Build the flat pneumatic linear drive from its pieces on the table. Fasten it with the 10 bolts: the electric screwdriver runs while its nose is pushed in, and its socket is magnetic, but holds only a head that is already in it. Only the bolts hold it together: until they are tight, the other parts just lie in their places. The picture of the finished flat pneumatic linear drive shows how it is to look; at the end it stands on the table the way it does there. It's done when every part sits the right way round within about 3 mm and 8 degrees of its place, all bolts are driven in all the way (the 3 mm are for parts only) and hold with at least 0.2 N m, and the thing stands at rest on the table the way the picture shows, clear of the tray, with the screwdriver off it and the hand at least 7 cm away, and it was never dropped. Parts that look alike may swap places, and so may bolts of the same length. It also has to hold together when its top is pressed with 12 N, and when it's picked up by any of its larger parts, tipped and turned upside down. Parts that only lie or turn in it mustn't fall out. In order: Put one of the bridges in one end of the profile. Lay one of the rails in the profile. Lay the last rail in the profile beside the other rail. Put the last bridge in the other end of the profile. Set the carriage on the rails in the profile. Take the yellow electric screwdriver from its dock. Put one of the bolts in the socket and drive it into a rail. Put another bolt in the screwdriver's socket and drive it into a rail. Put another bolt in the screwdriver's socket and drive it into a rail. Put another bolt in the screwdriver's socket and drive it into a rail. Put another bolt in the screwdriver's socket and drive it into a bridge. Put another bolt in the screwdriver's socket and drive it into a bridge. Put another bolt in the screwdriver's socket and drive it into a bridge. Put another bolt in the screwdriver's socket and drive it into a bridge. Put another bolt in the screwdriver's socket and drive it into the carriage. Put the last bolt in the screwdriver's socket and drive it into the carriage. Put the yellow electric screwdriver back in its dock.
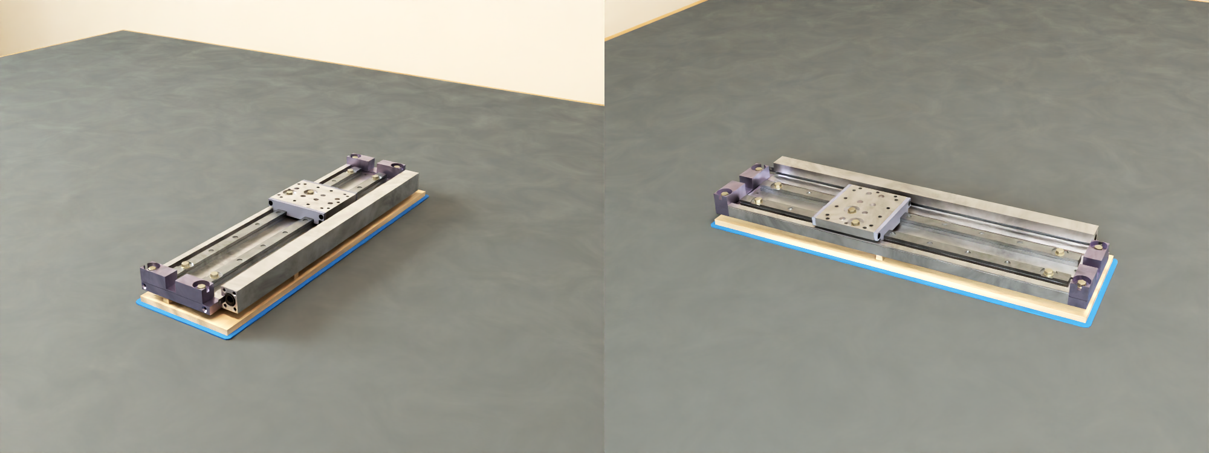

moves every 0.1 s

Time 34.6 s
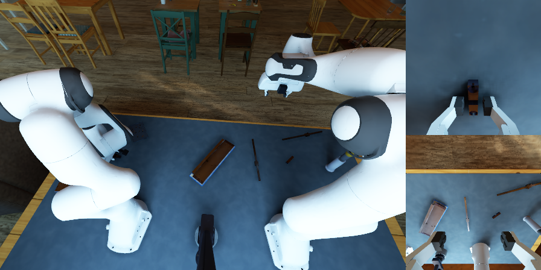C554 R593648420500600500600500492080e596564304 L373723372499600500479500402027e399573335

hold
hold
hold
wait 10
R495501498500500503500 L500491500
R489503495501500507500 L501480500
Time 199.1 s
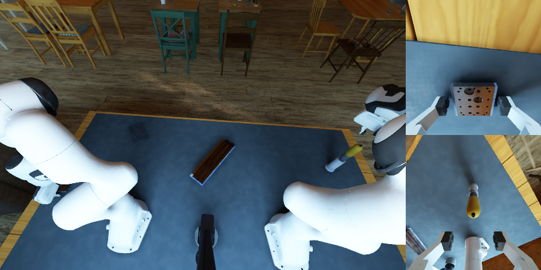C554 R682652357500600500568500427058e601560278 L317723325500600500498500600071e377578325

L500500500499500500460
L500500501499500500460
L500500500500500500460
hold
L500500500500500500460
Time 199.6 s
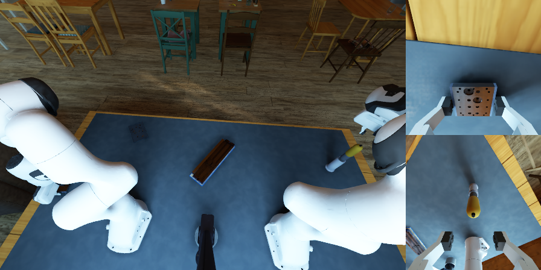C554 R682652357500600500568500427058e601560278 L317723325500600499498501600056e377578326

L500500500500500500490
L500500500500500500490
L500500500500500500490
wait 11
L499494501
L498483501
L502472505
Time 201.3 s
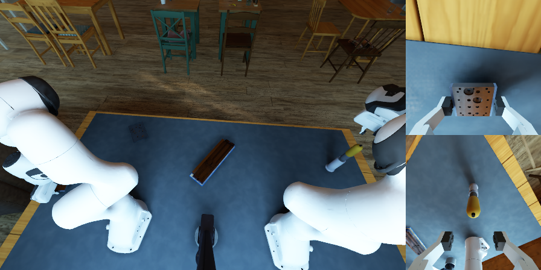C554 R682652357500600500568500427058e601560278 L317718326499600500498500600056e379576325

L510467509500498500500
L520472518500493500500
L529484527499487499500e529487495
L535493535499483499500
L537496539499483499500
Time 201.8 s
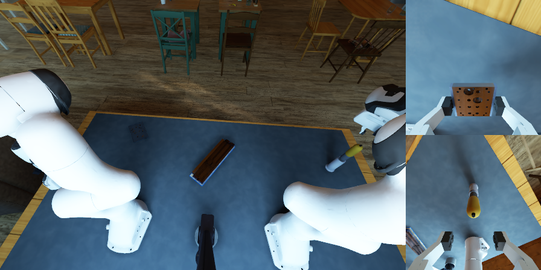C554 R682652357500600500568500427058e601560278 L328708337500600499480501598056e395567320

L538498540500484499500
L539501540500484500500
L540501538500483500500
L542500534500483499500
L544499531500483499500
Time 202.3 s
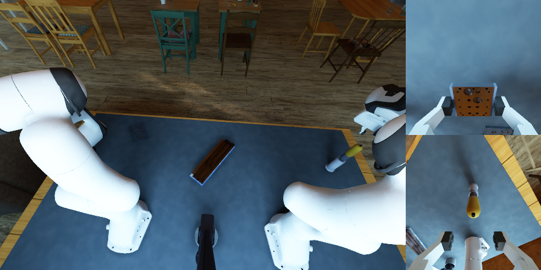C554 R682652357500600500568500427058e601560278 L352708359501600498447502585056e404566321

L546498530500483499500
L547497529500483499500
L548497527499484499500
L549499524499484499500
L549499520500483500500e516499500
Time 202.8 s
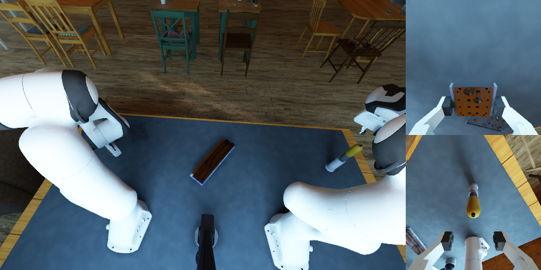C554 R682652357500600500568500427058e601560278 L378708374502600497423503563056e412564320

L550499517500483500500
L550500516500484499500
L550500514499484499500
L552500512499483499500
L553499511499483499500
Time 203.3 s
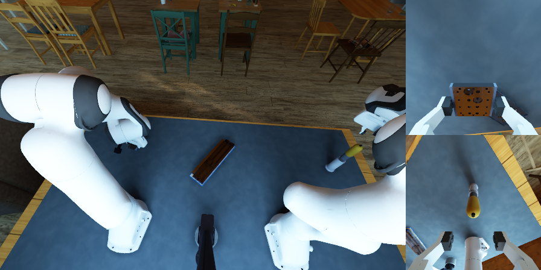C554 R682652357500600500568500427058e601560278 L405708382503600497406504535056e420564320

L554497509499484500500
L555496506499484500500
L554497503499483499500
L554499501499484499500
L555499499499484499500
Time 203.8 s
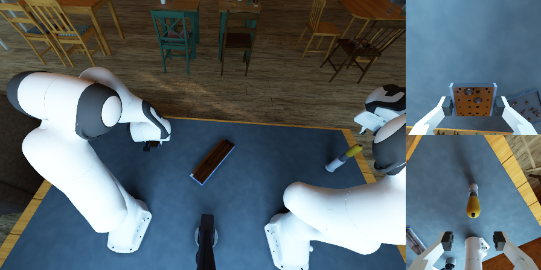C554 R682652357500600500568500427058e601560278 L435707384504600496400504503056e428564319

L555499496499484500500
L555497493499483500500
L554497490499483500500
L551497487499483499500e516501491
L549499485499483499500
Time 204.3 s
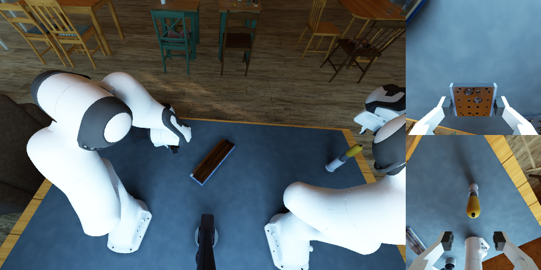C554 R682652357500600500568500427058e601560278 L464706380505600496405504470056e437565315

L550500484499484500500
L551501482499484500500
L551500480499484499500
L549500478498484500500
L549499478498484500500
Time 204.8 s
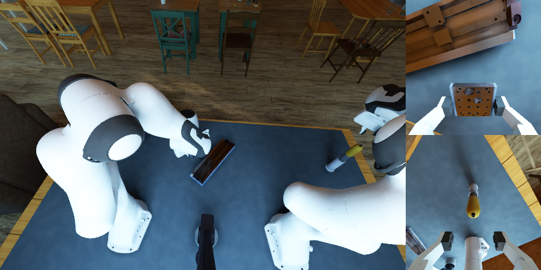C554 R682652357500600500568500427058e601560278 L488706370506600495417502444056e447567311

L548499478499483500500
L547499477499483499500
L541503480499486499500
L531512486499491500500
L518519492499495500500e525514497
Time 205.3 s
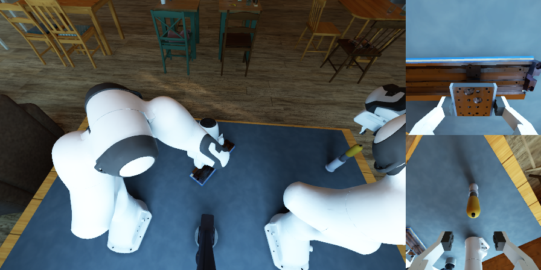C554 R682652357500600500568500427058e601560278 L512709360506600495436500423056e457571306

L507520496
L501514499
L500506501
hold
hold
hold
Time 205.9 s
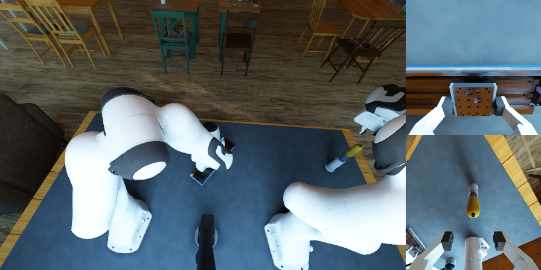C554 R682652357500600500568500427058e601560278 L513714359507600495437500423056e463575307

hold
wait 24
L500501500
L500502499
L500503498
L500503498500500499500
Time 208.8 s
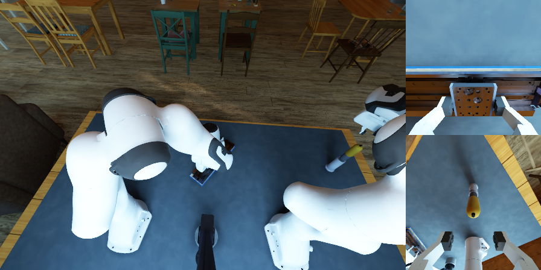C554 R682652357500600500568500427058e601560278 L513715359507600495437500423056e464576307

L499503499
L499503500
hold
L500501499500500501500
L501501499501500501500
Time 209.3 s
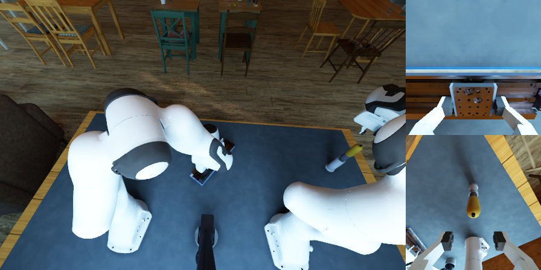C554 R682652357500600500568500427058e601560278 L513716358507600495437500423056e464576307

L501502499501500501500
L501501499501500501500
L501501499
L500501500
L499502500
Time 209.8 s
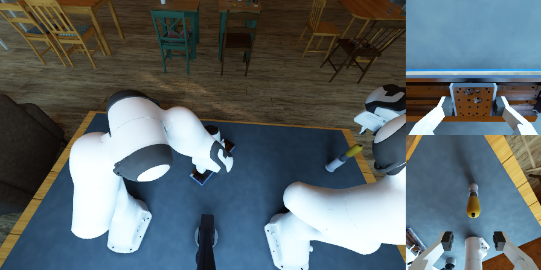C554 R682652357500600500568500427058e601560278 L513717358506600496437501423056e465577306

L499501501
L499500501
L498500501
L499500501501500501500
L499500501502500502500
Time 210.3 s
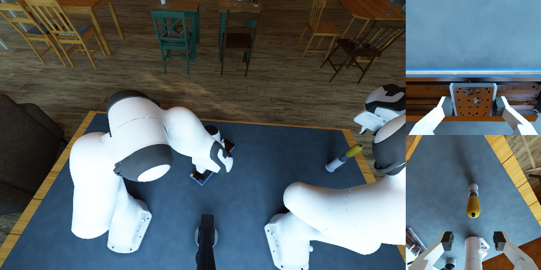C554 R682652357500600500568500427058e601560278 L513717358505600497437501423056e465577307

L501500500503500503500
L502500499503500504500
L502501499503500504500
L502500499504500504500
L502500499504500504500
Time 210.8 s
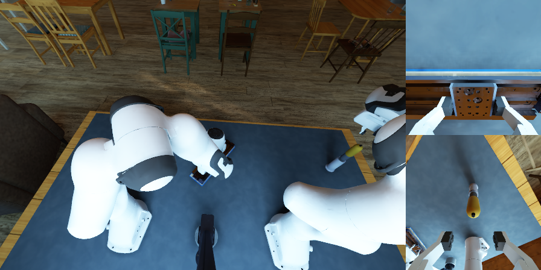C554 R682652357500600500568500427058e601560278 L514717358498600503437501422056e468578302

L502500499503500503500
L501501499
L500501500
L500502500
L500502501499500499500
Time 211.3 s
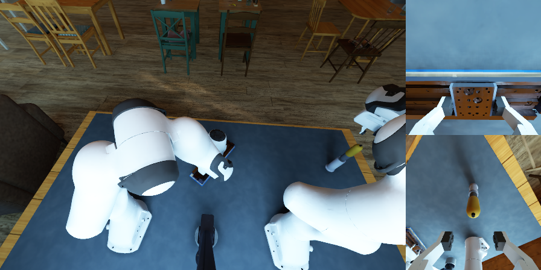C554 R682652357500600500568500427058e601560278 L514718358496600504437501422056e469579300

L500501502
L500500501499500499500
L500500500499500499500
L500501499
L499501498
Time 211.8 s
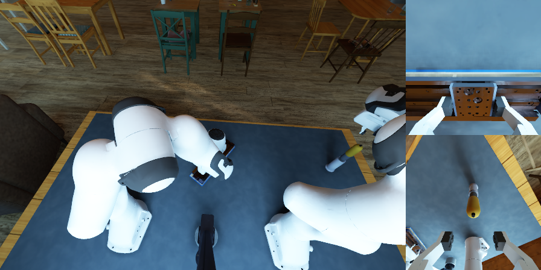C554 R682652357500600500568500427058e601560278 L514718358497600503437501423056e469579302

L499502498499500499500
L499501500
L500501501
L501501502
L501501501499500499500
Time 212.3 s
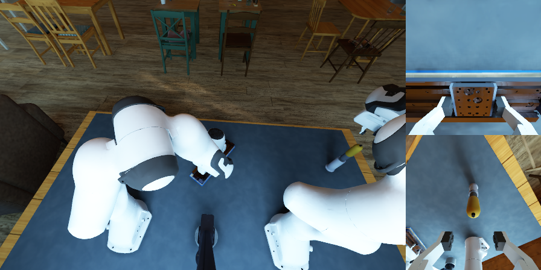C554 R682652357500600500568500427058e601560278 L514718358499600501437500423056e469579303

L500501500
L499501500500500499500
L499502500499500499500
L499502500499500499500
hold
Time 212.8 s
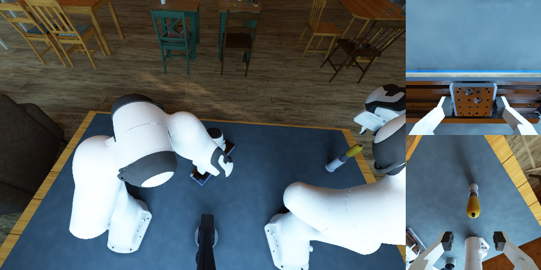C554 R682652357500600500568500427058e601560278 L513719358501600500437501423056e468578304

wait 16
L500501500
hold
L500500500
L500500500500500500514
L500501500500500500508
hold
hold
hold
L500499500
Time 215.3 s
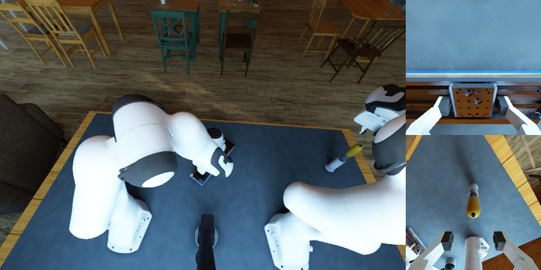C554 R682652357500600500568500427058e601560278 L513719358501600500437501423064e468579304

hold
hold
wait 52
L500492500
L499481501500500500466
L494473504
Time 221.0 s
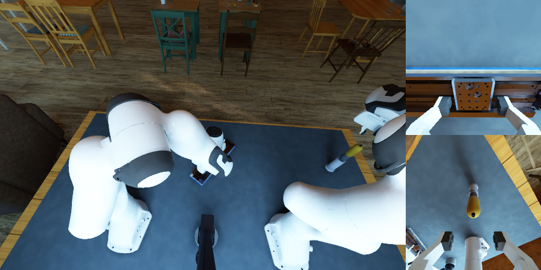C554 R682652357500600500568500427058e601560278 L513715358501600500437501423064e465576303

L486471508
L474478516
L462488523
L455495526
L455497524
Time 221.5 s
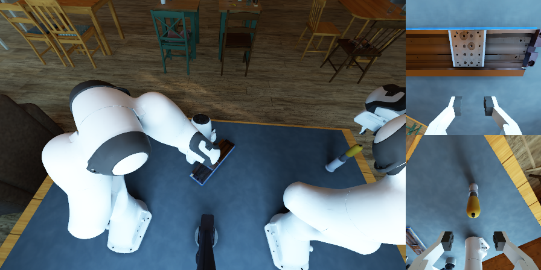C554 R682652357500600500568500427058e601560278 L500705366501600500437501423030e452568306

L455497522
L454497523
L455497525
L455499527
L455500528e495500509
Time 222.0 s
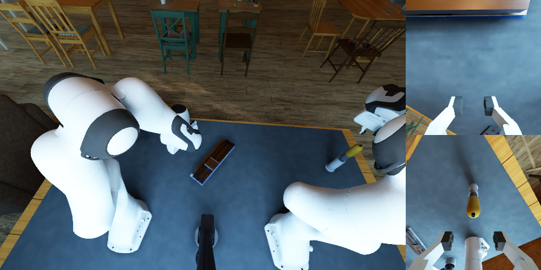C554 R682652357500600500568500427058e601560278 L473704380501600500436501423030e442566312

L454500526
L453500525
L452501525
L452502524
L452501523
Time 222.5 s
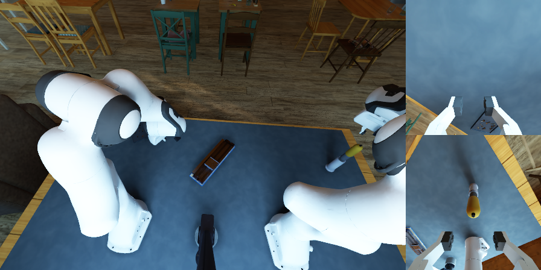C554 R682652357500600500568500427058e601560278 L447704394501600500436501423030e439567318

L452499523
L453498524
L454498523
L455497521
L454496521
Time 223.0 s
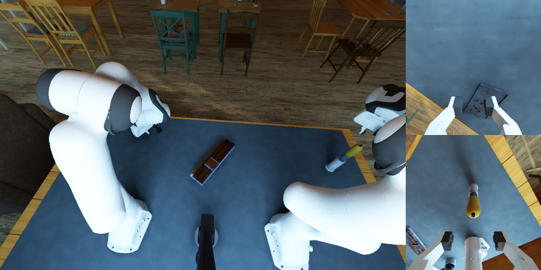C554 R682652357500600500568500427058e601560278 L422703406501600500436501423030e436569327

L454496521
L455498521e499509518
L457499519
L467501515
L478501511
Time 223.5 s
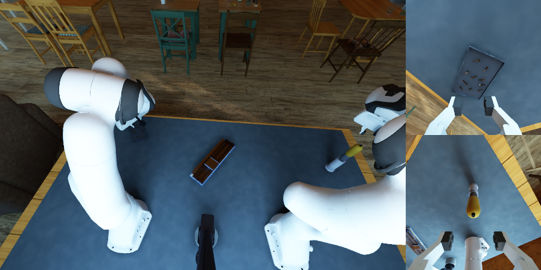C554 R682652357500600500568500427058e601560278 L399702416501600500437501423030e434574336

L490502506
hold
L501500501500500501500
hold
hold
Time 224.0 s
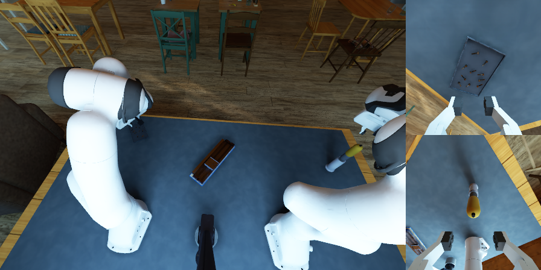C554 R682652357500600500568500427058e601560278 L397702417500600500437500423030e434575338

hold
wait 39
R500503499
R499511498
R498520498
R498524498
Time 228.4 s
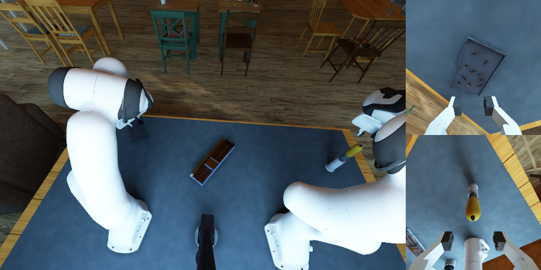C554 R681655357500600500568500427058e602560279 L397703417500600500437500423030e434575338

R498524498
R499523498
R500523500
R500524501
R500523501
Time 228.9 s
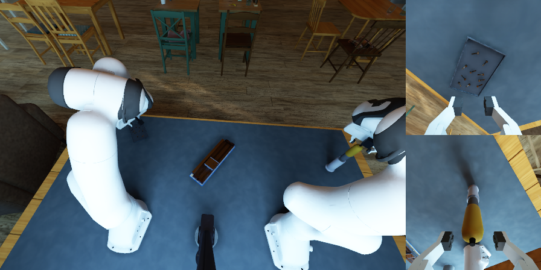C554 R681668356499600500568500427058e606560284 L397703417500600500437500423030e434575338

R500518500
R500512500
R500506500
hold
hold
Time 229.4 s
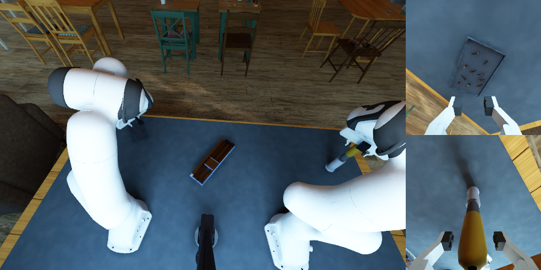C554 R681675356500600500568500427058e608561287 L397703417500600500437500423030e434575338

R500500500500500500460
R500500500500500500460
R500500500500500500460
R500500500500500500460
R500500500500500500464
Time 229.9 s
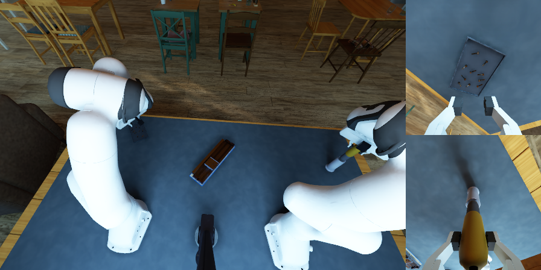C554 R681675356500600500568500427035e608561287 L397703417500600500437500423030e434575338

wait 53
R500496500 L500502499500502500478
R500486500 L499508496500509500500
R500474500 L499516493500517500500
R500463500 L498522491500524500500
R499458499 L499525490500528500500
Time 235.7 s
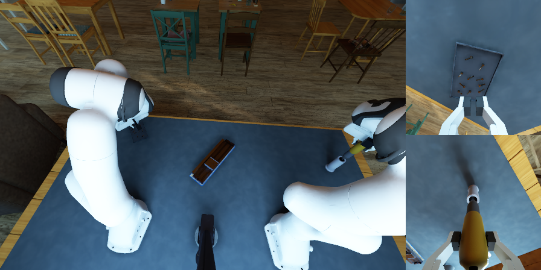C554 R681666356500600500568500427035e605560282 L396709415500600500420500440007e432577341

R500458500 L498525489500529500500
R501460501 L498524490500526500500
R500460503 L499519492500519500500
R494462506 L500513495501512500500
R479474513 L500506497
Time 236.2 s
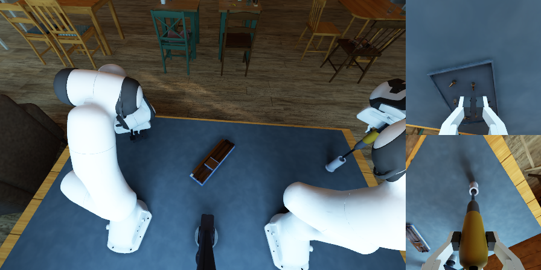C554 R680646357500600500568500427035e599559275 L396719410500600500403500476007e429580346

R465487519 L500502499500501500500
R457495524
R456497527 L500500500
R454498528500499500500
R454497528
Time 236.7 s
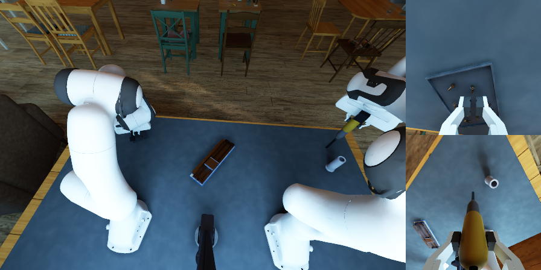C554 R658641370500600500568500427035e594560272 L396720410500600500402500478007e429581346

R453498527
R453500525
R453499524
R452497524
R450497522
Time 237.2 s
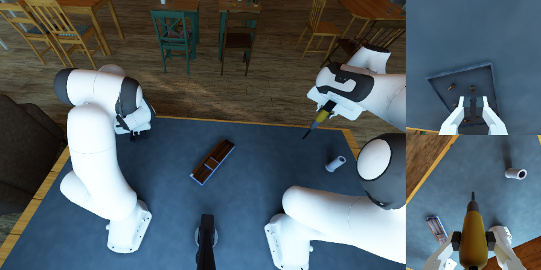C554 R632640383500600500568500427035e592560273 L396720410500600500402500478007e429581346

R449499519
R448500518
R449499516
R450497514
R450496513
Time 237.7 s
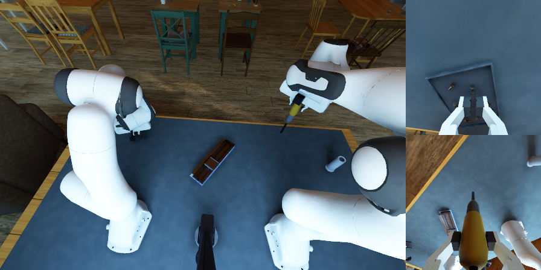C554 R605640392500600500568500427035e591560276 L396720410500600500402500478007e429581346

R449498512500499501500
R449499511
R449498510
R448497510
R447497507
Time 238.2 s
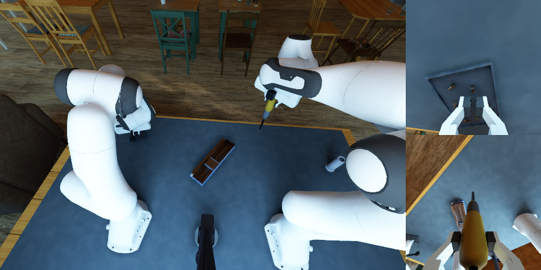C554 R577639398500600500569500427035e590560281 L396720410500600500402500478007e429581346

R447498503
R447498502
R447499501
R447500499
R447499497
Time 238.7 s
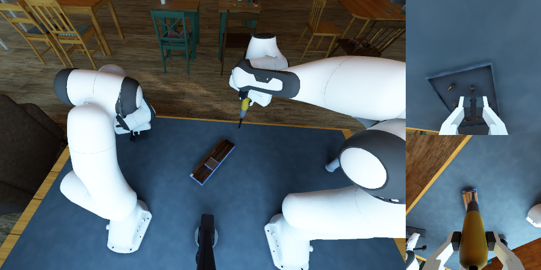C554 R548639398500600500569500427035e588560288 L396720410500600500402500478007e429581346

R447499496
R447498496500499500500
R447499496
R447499496
R447500494
